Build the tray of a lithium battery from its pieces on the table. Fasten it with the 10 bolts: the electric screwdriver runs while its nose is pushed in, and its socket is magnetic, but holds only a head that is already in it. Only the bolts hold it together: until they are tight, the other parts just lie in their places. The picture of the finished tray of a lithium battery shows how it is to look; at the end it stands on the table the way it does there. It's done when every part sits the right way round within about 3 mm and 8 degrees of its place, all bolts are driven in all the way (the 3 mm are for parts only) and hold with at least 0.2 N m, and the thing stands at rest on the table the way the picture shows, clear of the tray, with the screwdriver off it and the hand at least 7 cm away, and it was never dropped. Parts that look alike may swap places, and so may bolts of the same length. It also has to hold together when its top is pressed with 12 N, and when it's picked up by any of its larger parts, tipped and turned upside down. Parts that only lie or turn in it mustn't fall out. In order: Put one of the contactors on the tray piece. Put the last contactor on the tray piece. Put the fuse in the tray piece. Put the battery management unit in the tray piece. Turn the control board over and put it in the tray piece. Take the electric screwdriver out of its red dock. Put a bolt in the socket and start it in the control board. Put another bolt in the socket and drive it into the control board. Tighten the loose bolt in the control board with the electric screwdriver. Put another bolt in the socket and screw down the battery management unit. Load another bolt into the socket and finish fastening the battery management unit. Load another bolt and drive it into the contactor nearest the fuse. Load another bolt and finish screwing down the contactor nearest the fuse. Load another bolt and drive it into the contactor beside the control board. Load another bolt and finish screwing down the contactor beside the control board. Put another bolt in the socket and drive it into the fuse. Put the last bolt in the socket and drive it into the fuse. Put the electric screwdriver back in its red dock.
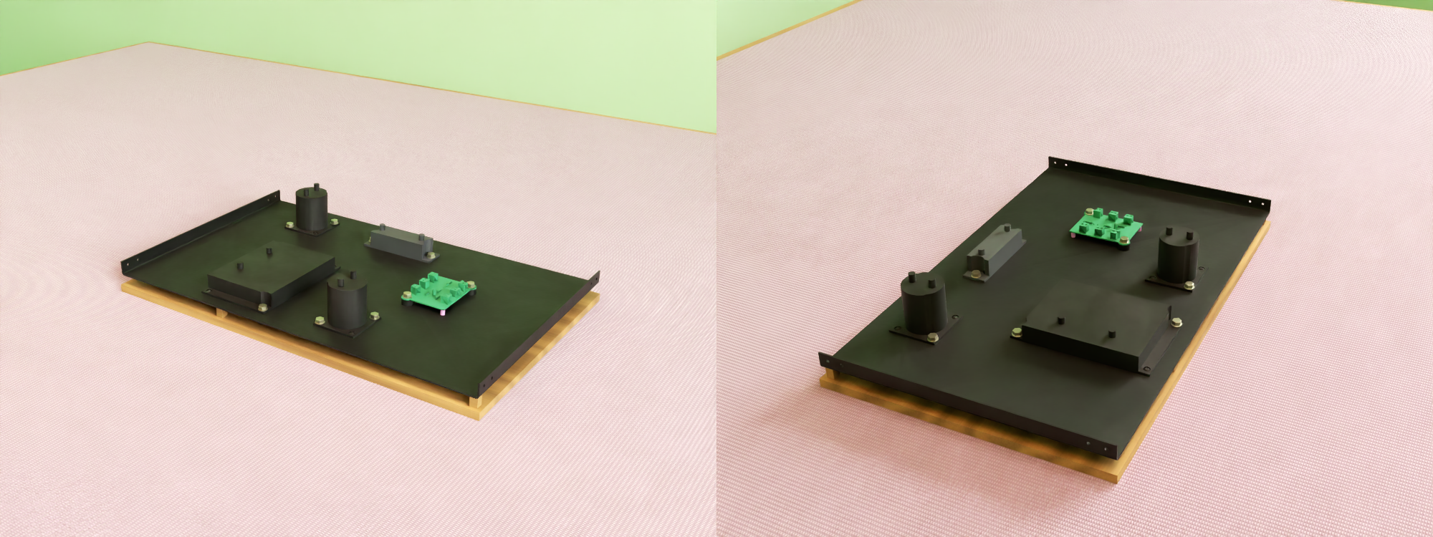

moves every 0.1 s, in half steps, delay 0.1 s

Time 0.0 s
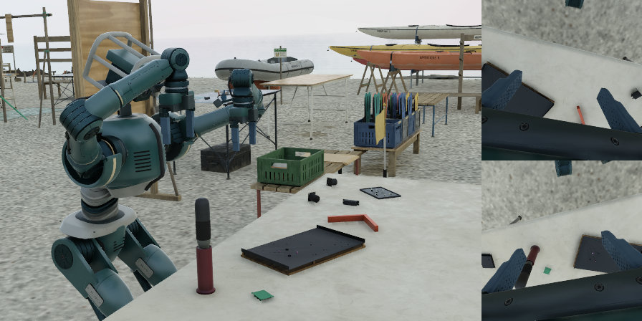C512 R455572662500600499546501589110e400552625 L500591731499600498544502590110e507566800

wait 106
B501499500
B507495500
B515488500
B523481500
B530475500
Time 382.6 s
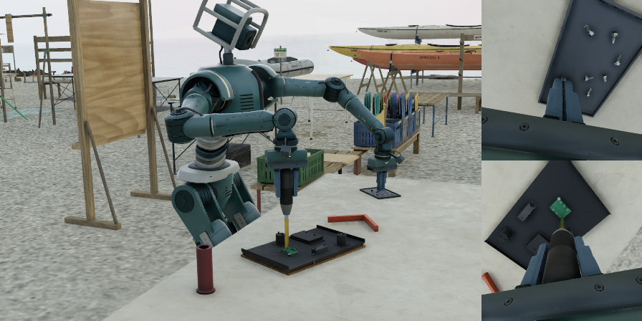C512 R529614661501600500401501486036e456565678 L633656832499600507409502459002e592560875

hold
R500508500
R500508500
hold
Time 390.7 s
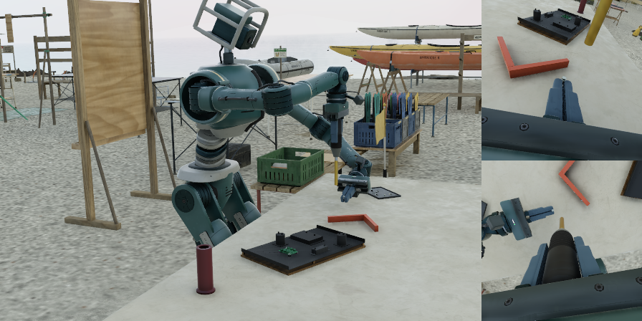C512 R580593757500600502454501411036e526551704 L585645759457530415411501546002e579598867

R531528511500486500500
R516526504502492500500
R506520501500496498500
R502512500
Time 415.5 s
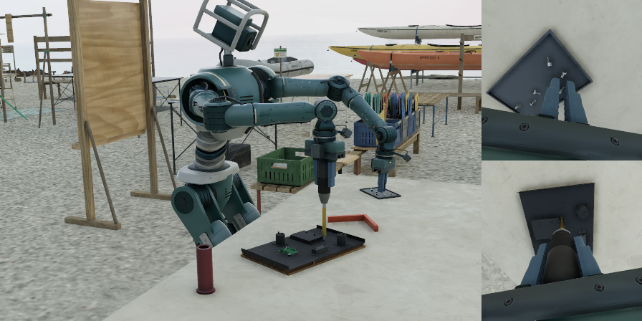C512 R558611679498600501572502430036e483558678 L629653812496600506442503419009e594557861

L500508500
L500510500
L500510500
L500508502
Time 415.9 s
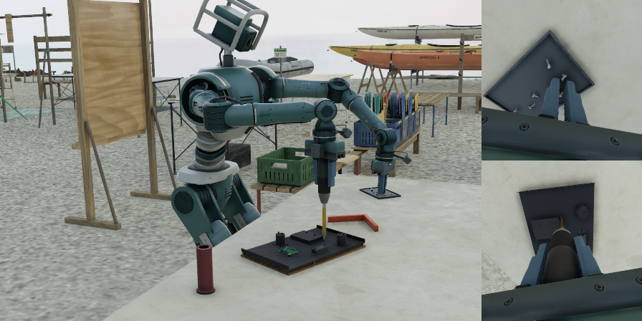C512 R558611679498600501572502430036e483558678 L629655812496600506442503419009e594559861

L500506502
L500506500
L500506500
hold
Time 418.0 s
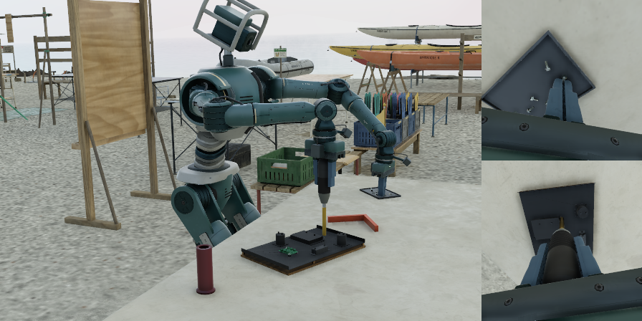C512 R558611679498600501572502430036e483558678 L629656812497600506442503419002e594560861

hold
hold
hold
hold
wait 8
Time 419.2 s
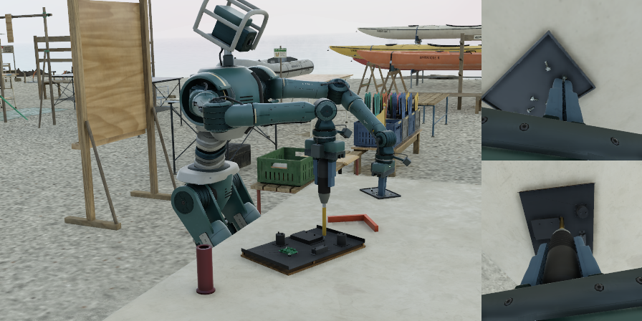C512 R558611679498600501572502430036e483558678 L629656812497600506442503419002e594560861

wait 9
R500498502
R498502504
R496504504
R496504502
R498502502
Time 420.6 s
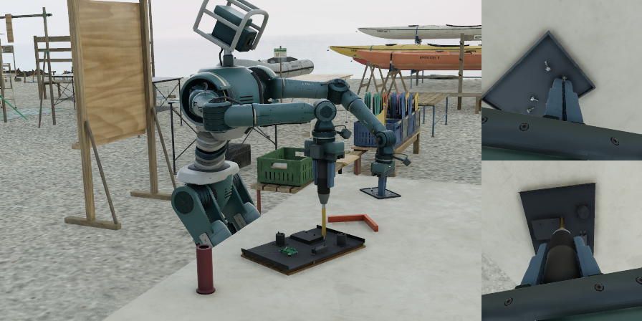C512 R558611679498600501572502430036e482558678 L629656812497600506442503419002e594560861

R500502502
R500502500
R500502500
R500502500
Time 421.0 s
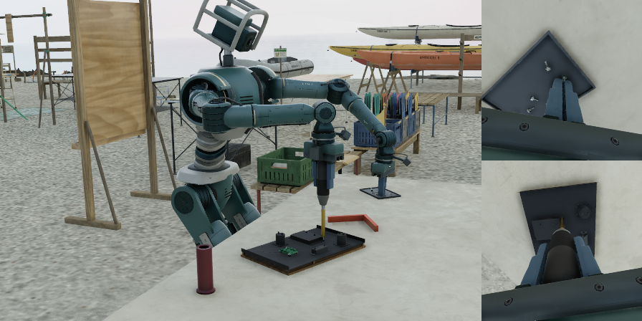C512 R557612679498600501572502430036e482559677 L629656812497600506442503419002e594560861

R500502500
R500502500
hold
hold
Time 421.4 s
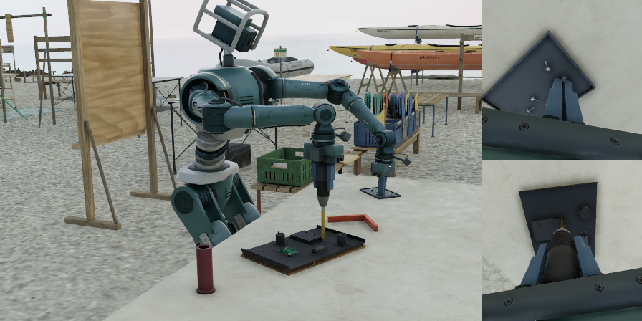C512 R557613679498600501572502430036e482559677 L629656812497600506442503419002e594560861

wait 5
R500502500
R500506500
R500510500
R500512502
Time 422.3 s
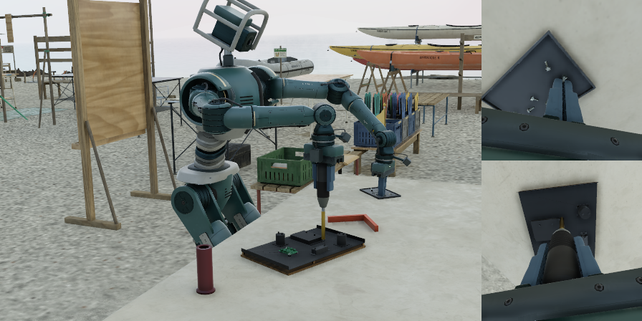C512 R557614679498600501572502430036e482559678 L629656812497600506442503419002e594560861

hold
hold
R500510500
hold
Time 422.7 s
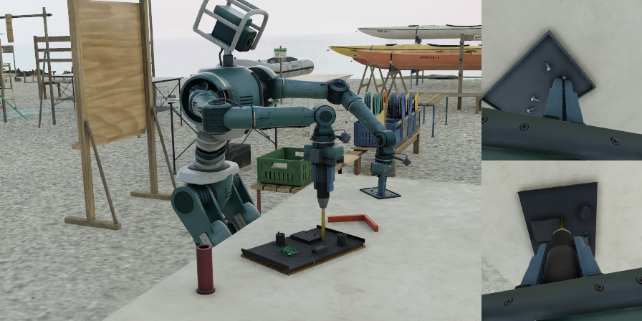C512 R557614679498600501572502430036e482559678 L629656813497600506442503419002e594560861

hold
hold
hold
R498510500
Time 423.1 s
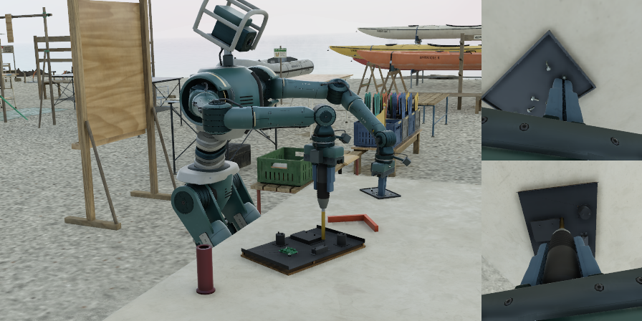C512 R557615679498600501572502430036e482560678 L629656813497600506442503419002e594560861

hold
hold
R500510500
hold
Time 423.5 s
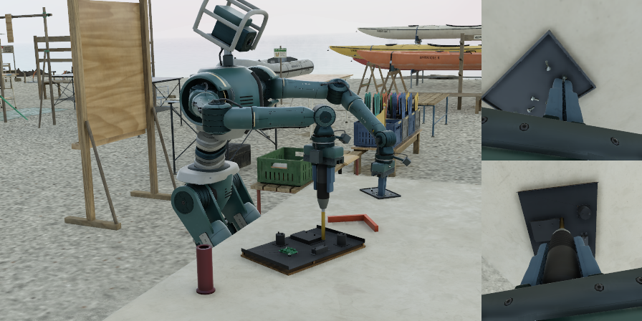C512 R557615679498600501572502430036e482560678 L629656813497600506442503419002e594560861

hold
hold
R498510502
hold
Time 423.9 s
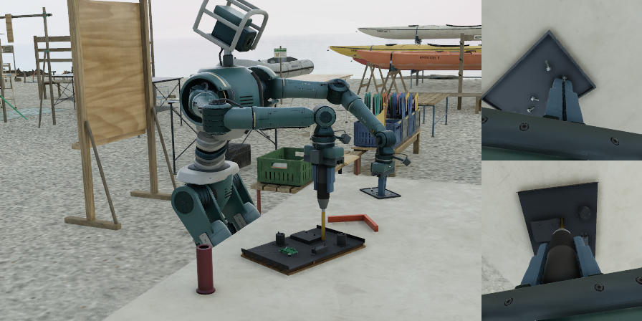C512 R557615679498600501572502430036e482560678 L629656813497600506442503419002e594560861

R500512500
R500510500
hold
R498510500
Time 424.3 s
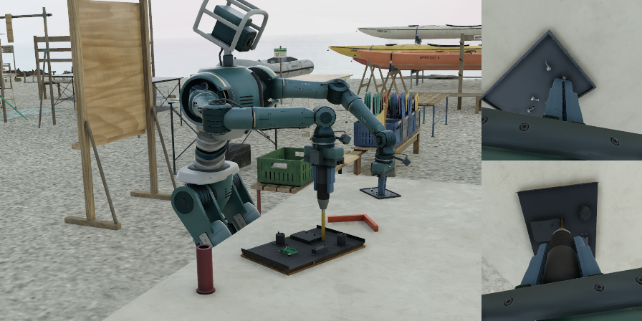C512 R557615679498600501572502430036e482560678 L629656813497600506442503419002e594560861

hold
hold
R500510500
hold
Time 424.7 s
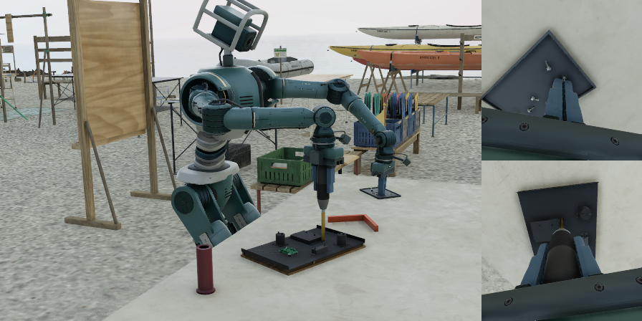C512 R557615679498600501572502430036e482560678 L629656813497600506442503419002e594560861

hold
R498512500
hold
hold
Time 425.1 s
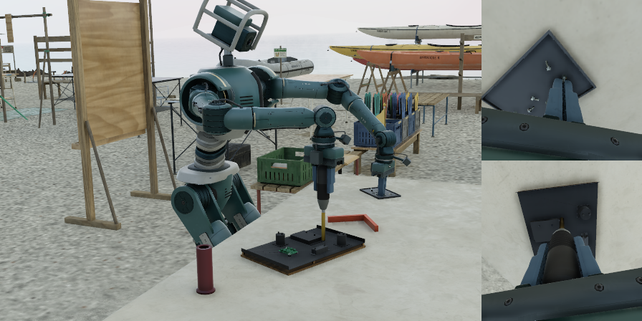C512 R557615679498600501572502430036e482560678 L629656813497600506442503419002e594560861

hold
hold
hold
hold
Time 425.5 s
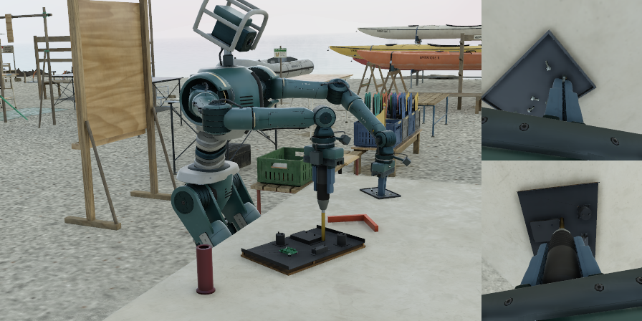C512 R557615679498600501572502431036e482560678 L629656813497600506442503419002e594560861

hold
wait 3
Re499560508
Le500506504
R498514500
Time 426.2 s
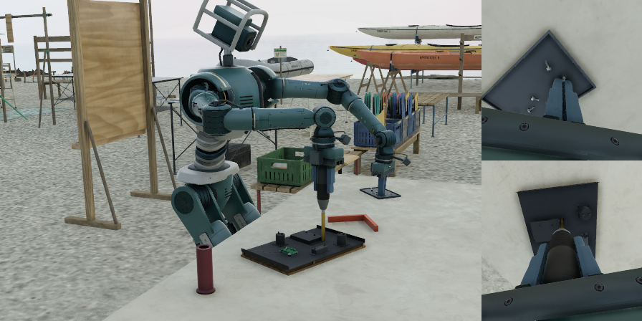C512 R558615679498600501572502431036e482563678 L629656813497600506442503419002e594560860

hold
hold
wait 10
R500508500 L502498500
R500506500 L502494500
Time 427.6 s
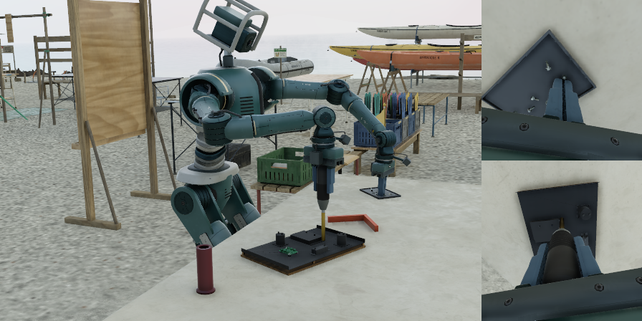C512 R557616679498600501572502431036e482568679 L629656813497600506442503419002e594561861

R500500500 L498490496498502502500
R500492500 L493486489494506503500
R502482504 L484484480487512505500
R505470509500498500500 L477482471481520508500
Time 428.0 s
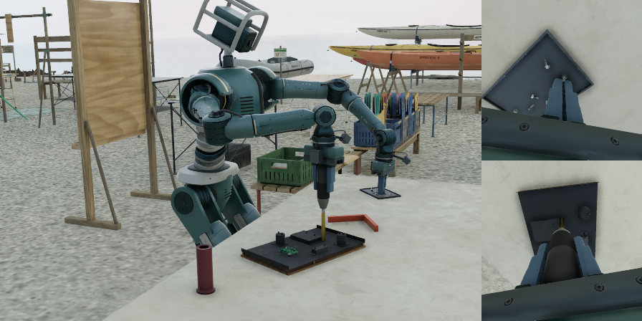C512 R558615679498600501572502431036e483567678 L628654811496600503439500421002e594560863

R510458523500494500500 L466484460471530509500
R516458538500492500500 L457488447463538510500
R522464557500490500500 L448492438455544509500
R528468571500488500500e535488510 L443492429447550508500
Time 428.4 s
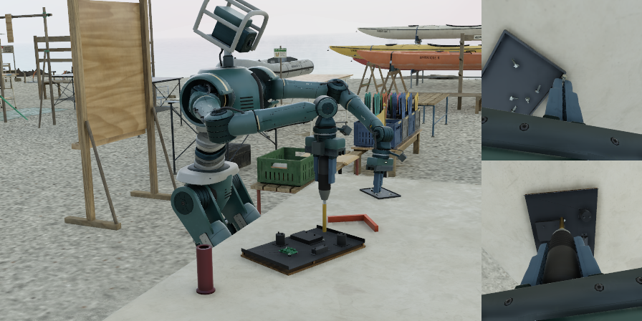C512 R559608683498600501574502433036e485566679 L622651803489599487426483435002e594561867

R531474588500484500500 L440494427441550504500
R534478598500482500500 L438494427438550499500
R531484604500480500500 L438496427436546495500
R533480604500480500500e558478522 L440492425435544491500
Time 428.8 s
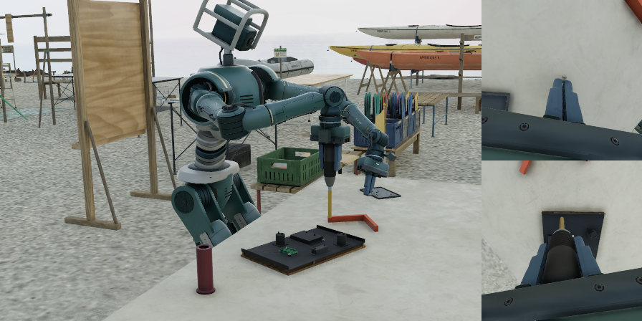C512 R566603701498600500581502441036e495564682 L610650788475586456410463477002e591570872

R533480606502480500500 L440490427435540487500
R535480604502482500500e565476533 L439488429433536483500
R535480604500482500500e564470539 L445488434436530481500e467574492
R533478602500482498500 L448490442440526481500
